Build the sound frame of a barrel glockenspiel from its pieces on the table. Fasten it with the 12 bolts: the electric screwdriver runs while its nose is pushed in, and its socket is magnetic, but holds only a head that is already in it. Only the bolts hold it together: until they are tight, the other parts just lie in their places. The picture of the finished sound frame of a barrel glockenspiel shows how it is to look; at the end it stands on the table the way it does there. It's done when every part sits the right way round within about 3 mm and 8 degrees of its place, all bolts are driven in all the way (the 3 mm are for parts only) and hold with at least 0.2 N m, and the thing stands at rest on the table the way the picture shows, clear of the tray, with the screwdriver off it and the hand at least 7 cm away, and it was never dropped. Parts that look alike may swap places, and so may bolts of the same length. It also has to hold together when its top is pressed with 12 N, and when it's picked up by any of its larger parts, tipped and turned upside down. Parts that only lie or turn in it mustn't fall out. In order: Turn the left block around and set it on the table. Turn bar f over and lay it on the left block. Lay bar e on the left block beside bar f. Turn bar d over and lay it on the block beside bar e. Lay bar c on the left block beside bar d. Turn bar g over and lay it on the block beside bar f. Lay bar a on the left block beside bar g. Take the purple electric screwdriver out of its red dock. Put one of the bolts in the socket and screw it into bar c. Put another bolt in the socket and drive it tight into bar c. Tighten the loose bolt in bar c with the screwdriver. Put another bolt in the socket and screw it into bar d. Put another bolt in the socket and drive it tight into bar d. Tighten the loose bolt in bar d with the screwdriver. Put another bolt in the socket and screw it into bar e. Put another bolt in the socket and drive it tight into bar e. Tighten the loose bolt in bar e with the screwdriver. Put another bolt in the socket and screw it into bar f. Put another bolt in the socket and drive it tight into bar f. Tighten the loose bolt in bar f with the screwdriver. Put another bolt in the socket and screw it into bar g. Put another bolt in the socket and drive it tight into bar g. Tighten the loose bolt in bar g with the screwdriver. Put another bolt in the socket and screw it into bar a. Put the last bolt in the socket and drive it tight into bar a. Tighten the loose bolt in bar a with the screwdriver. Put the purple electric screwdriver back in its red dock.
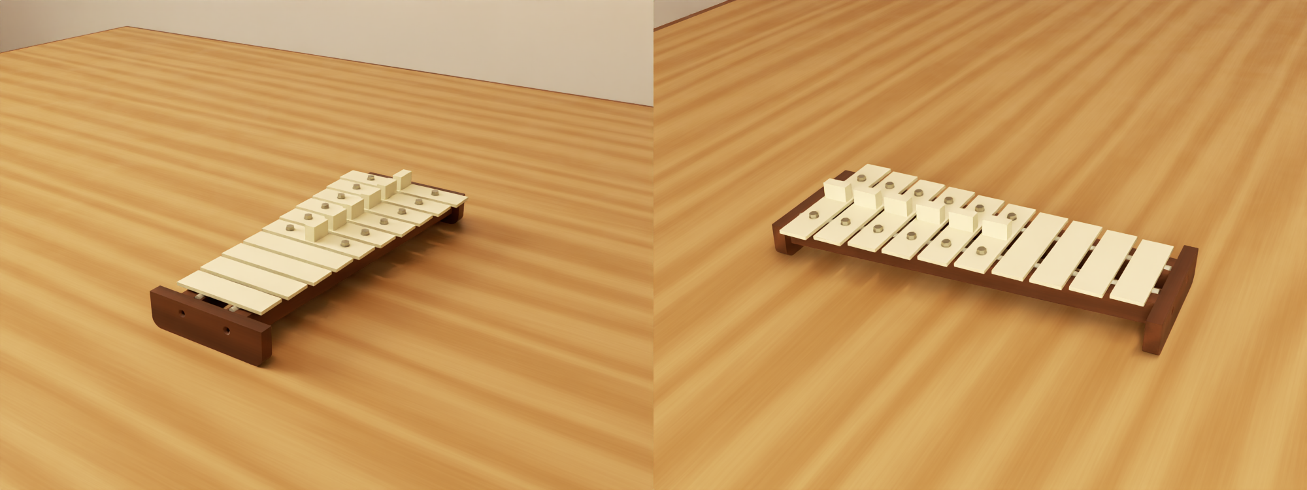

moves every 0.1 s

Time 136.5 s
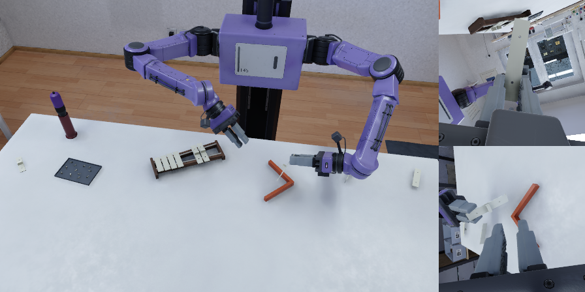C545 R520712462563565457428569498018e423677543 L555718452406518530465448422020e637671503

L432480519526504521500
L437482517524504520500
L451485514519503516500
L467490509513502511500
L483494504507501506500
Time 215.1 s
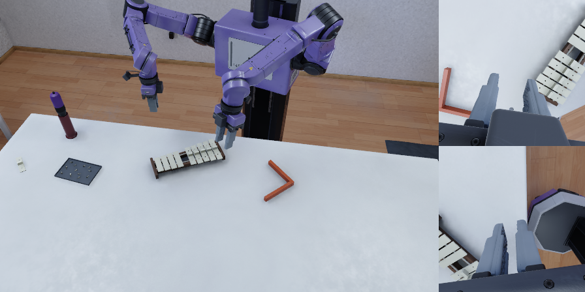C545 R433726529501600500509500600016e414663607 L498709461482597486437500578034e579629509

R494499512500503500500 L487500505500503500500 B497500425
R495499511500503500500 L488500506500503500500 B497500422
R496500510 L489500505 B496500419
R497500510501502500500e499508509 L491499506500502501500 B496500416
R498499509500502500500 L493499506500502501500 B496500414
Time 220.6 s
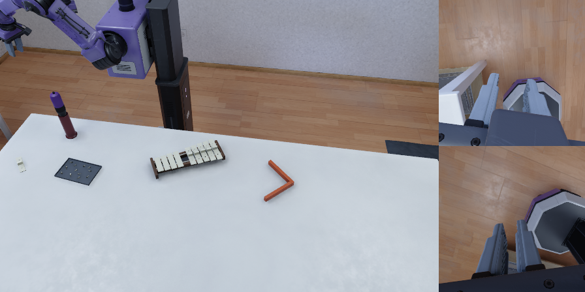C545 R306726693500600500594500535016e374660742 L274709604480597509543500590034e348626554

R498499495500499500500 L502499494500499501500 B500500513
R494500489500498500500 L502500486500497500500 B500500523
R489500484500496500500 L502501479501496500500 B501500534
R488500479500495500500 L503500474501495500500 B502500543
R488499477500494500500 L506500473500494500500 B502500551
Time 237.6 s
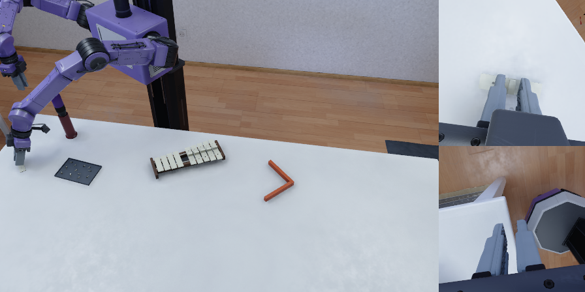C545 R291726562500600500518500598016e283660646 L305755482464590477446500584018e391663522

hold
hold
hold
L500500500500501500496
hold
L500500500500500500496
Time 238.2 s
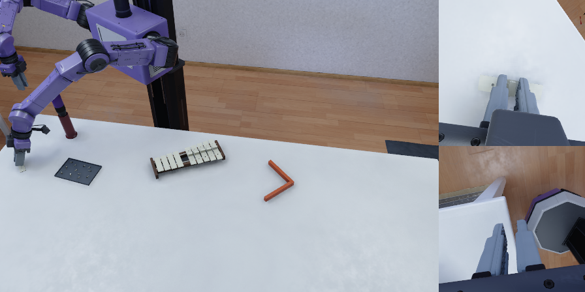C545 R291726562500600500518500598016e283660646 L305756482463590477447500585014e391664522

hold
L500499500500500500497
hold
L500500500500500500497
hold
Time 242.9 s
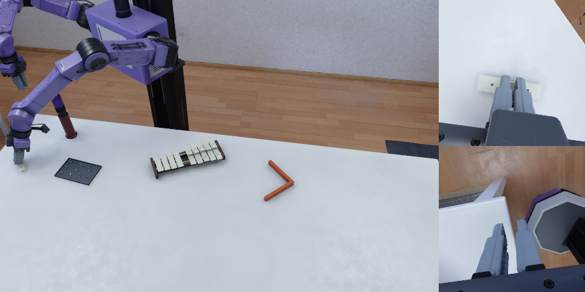C545 R291726562500600500518500598016e283660646 L305754482463590477447500585007e391663522

L505474501501498500500
L516473501504493500500e514476499
L532479501507485499500
L549487501511476498500
L562493502514470497500
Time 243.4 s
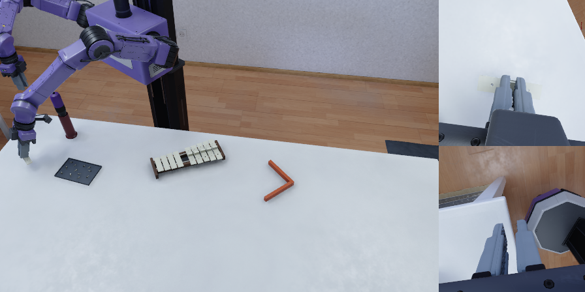C545 R291726562500600500518500598016e283660646 L316745482468592478432494573007e397652523

L570497502515465497500
L575498500515463496500
L576499499514462496500
L576499499514461495500e529474503
L575499500512461495500
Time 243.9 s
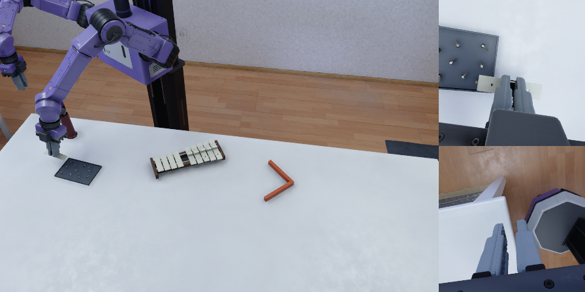C545 R291726562500600500518500598016e283660646 L346744482482597484405487527007e409638525

L576499500511461494500
L577498500510461493500
L578497500509460492500
L577496500508460492500
L577496501506460491500
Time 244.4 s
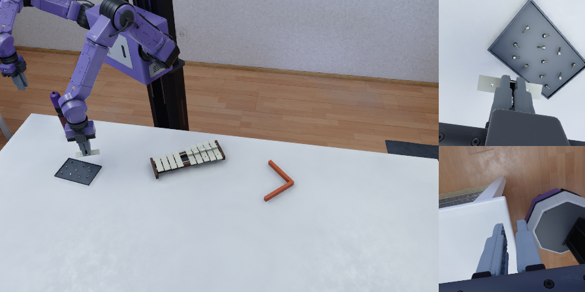C545 R291726562500600500518500598016e283660646 L377743483498600492405496470007e418630529

L577497501505460491500
L578498502503460490500
L577498501502460490500
L576497501501460489500e503494509
L575497500500460489500
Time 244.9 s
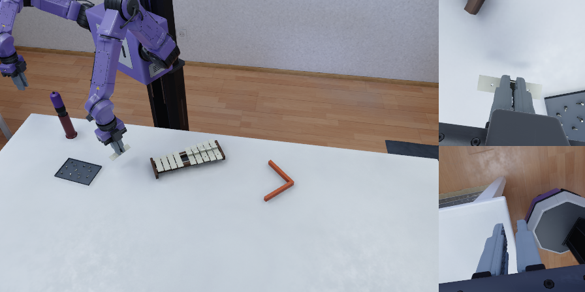C545 R291726562500600500518500598016e283660646 L408742483513599500436508424007e422625535

L575497500499461488500
L575497500497461487500
L574496500496461487500
L575495501495462486500
L575493501494462486500
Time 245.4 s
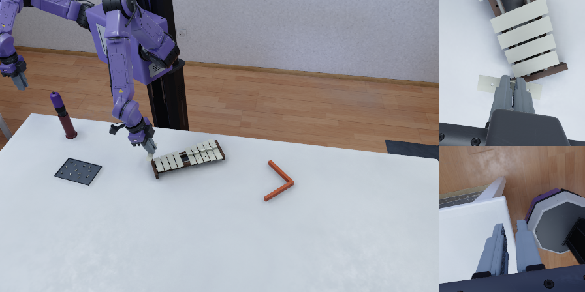C545 R291726562500600500518500598016e283660646 L439741483528596507488511401007e420626535

L575493501493463485500
L570495502492465485500
L558500501493471487500
L544506501494478490500
L527512500
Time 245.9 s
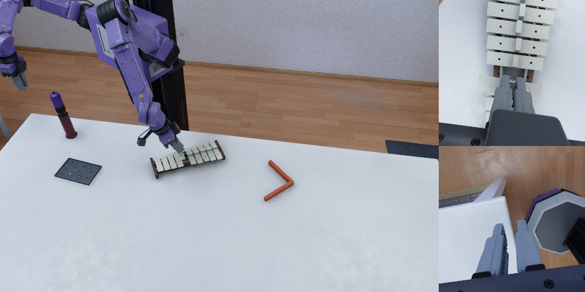C545 R291726562500600500518500598016e283660646 L463741484539591513532500405007e415631530

L514516500498494496500
L505514500
L501510500
hold
L500502500
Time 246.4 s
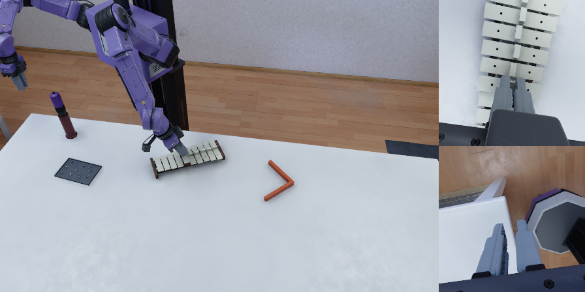C545 R291726562500600500518500598016e283660646 L465746484541590514534499406007e414634525

hold
hold
hold
L500500500
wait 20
L500501500
L500502501
L500505501501500500500
L500506500
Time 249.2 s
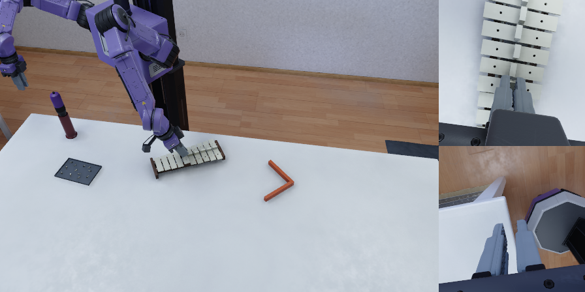C545 R291726562500600500518500598016e283660646 L465746484541590514534499406007e414635525

L500507500
L500507499
L501506500
L501504500
hold
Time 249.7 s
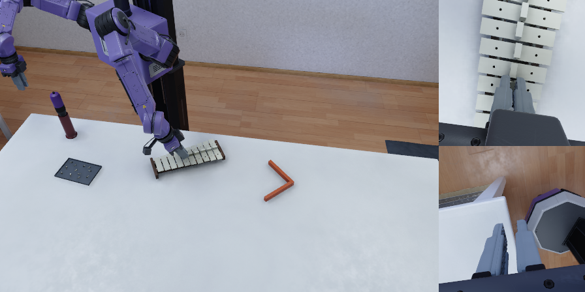C545 R291726562500600500518500598016e283660646 L466749484541590515534500406007e414637523

L500502500
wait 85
L500501500
L500501500500500501509
hold
hold
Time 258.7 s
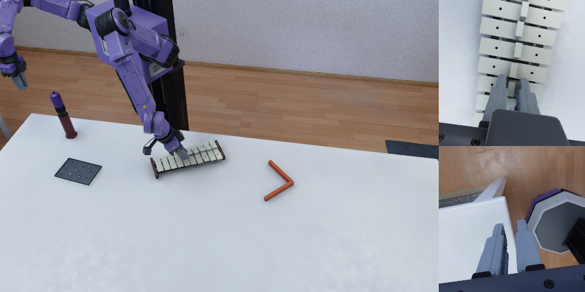C545 R291726562500600500518500598016e283660646 L465749484541590515534500406016e414636523

hold
hold
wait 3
L500498500
L500495500
L498488500e502493508
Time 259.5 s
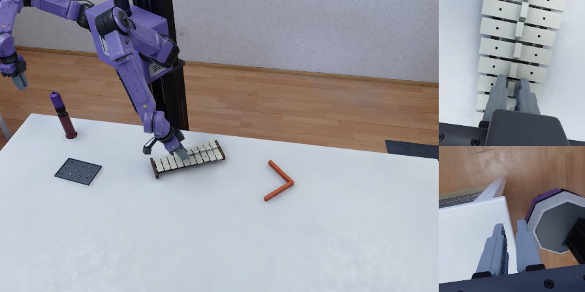C545 R291726562500600500518500598016e283660646 L465748484540590515534500406016e414636523

L496480499
L493475492
L490474482500501500500
L480474472502506501500
L467472467505514503500
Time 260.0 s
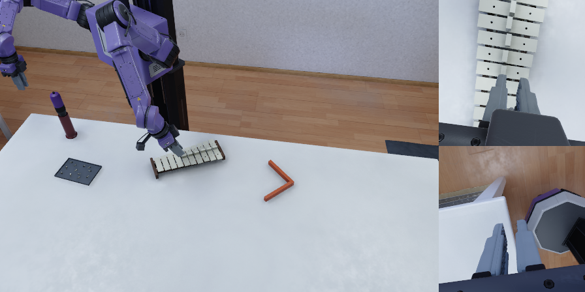C545 R291726562500600500518500598016e283660646 L461738478540590514531501405016e414633527

L452470472509524507500
L441468485513534510500
L435469500515542511500e516478524
L434471513515546512500
L434473519515548512540
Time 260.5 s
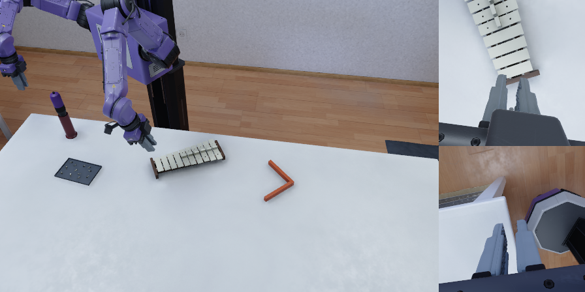C545 R291726562500600500518500598016e283660646 L436726474534593511478519404018e418626535

L435473522514548512540
L436473521514548512527
L435473521513548512500
L434474521512549512500
L434474522511549511500
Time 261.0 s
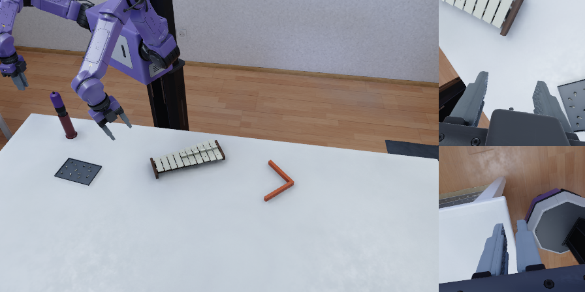C545 R291726562500600500518500598016e283660646 L409714483525596507419525446061e426620544

L434475522510550511500e518497498
L433475521509550510500
L434476521509550510500
L435475522508550510500
L437476523507550510500
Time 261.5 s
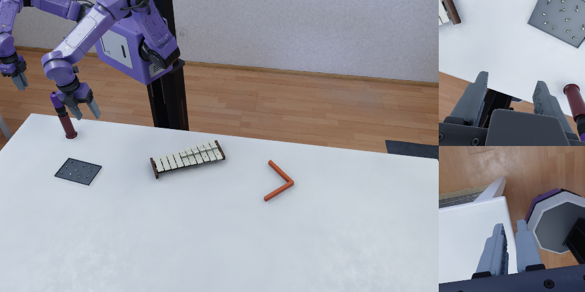C545 R291726562500600500518500598016e283660646 L382704492516599504402515516061e431620542

L438476523505550509500
L437476523504550509500
L436475522503550509500
L436476523503551508500
L437478526502551508500
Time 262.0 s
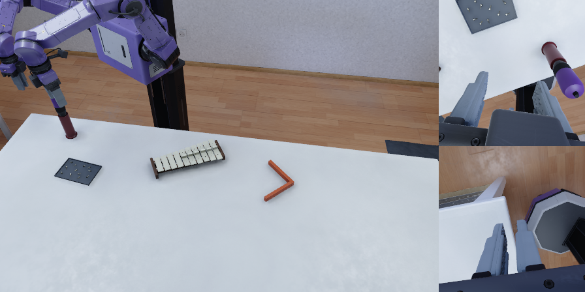C545 R291726562500600500518500598016e283660646 L356693501506600501438503578061e427623537

L443483533501548507500e481511490
L455491544500541506500
L472501549500531505500
L491510549500519503500
L503516539
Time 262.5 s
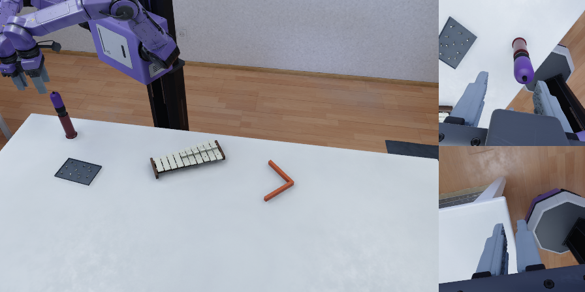C545 R291726562500600500518500598016e283660646 L342692518499600499482500598061e422624537

L507519526
L505518513
L502512505
L500507502
hold
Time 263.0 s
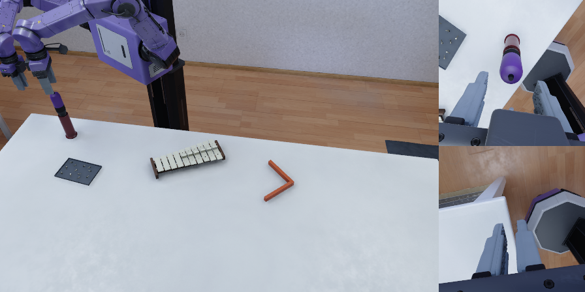C545 R291726562500600500518500598016e283660646 L343698523499600500483500598061e423623539

hold
hold
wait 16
L501501500
L501504499
L500509499
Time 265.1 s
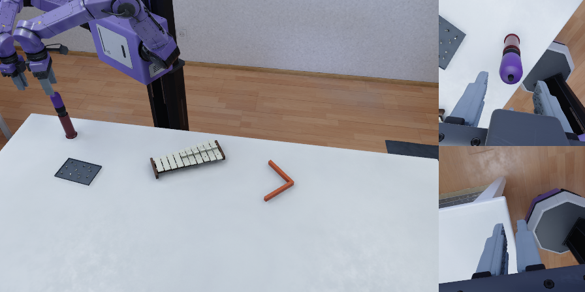C545 R291726562500600500518500598016e283660646 L344699523499600500483500598061e423623539

L500520499
L500529500
L501537500
L501539499
L501540499e490508490
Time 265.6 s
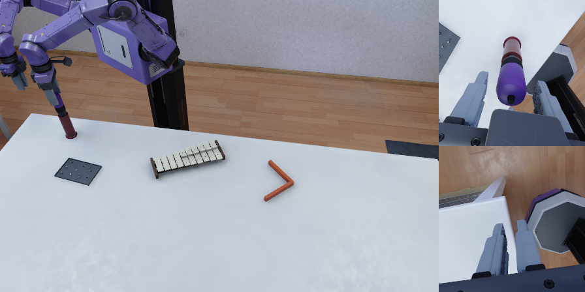C545 R291726562500600500518500598016e283660646 L344712523499600500483500598061e420625537

L501536499
L500528500
L500517500
hold
hold
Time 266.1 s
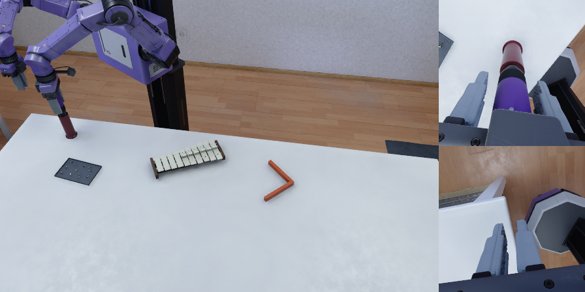C545 R291726562500600500518500598016e283660646 L344721523499600500483500598061e417627534

hold
L500500499500500501460
L500500499500500501460
L500500500500500500460
L500500499500500500490
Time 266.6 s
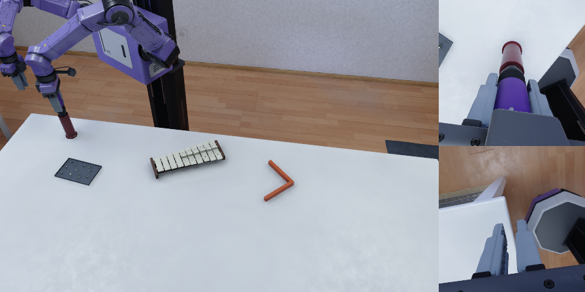C545 R291726563500600500518500598016e283660646 L344721523499600500483500598037e417627534

L500500499500500500490
L500500499499500500490
hold
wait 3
L500500499500500500500
hold
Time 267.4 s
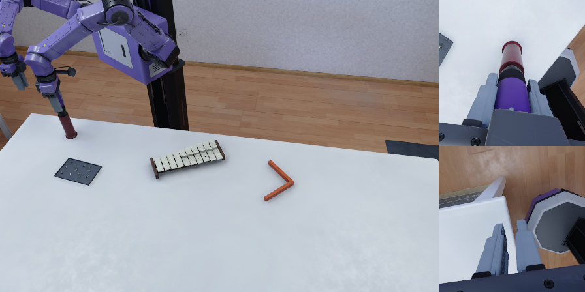C545 R291726562500600500518500598016e283660646 L344721523499600500483500598037e417627534

hold
hold
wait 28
R498500499 L500499499
R493500496 L500495499
R485500491 L500488500
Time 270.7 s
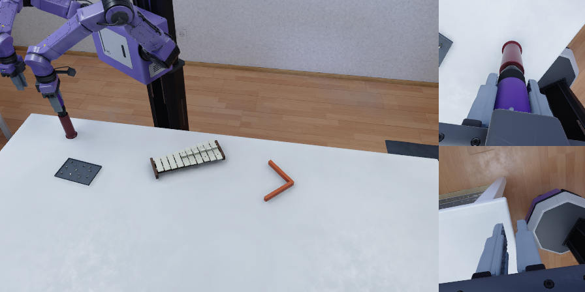C545 R290726562500600500518500598016e283660645 L344720523499600500483500598037e417627534

R473500485 L500476500
R469500483 L500464501
R474500486 L500457501
R484500492 L500453500
L500453501
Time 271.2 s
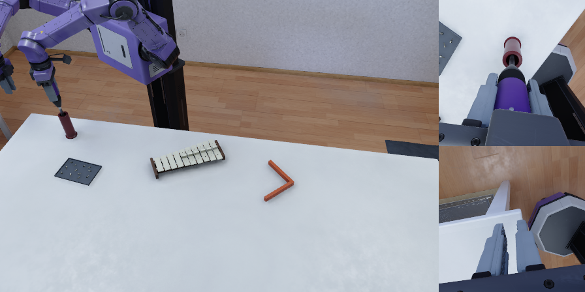C545 R280726556501600500518500598016e283660640 L344705523499600500483500598037e421624537

R498499499 L501453501
L501453502
L502456500
L505462497
L513472489
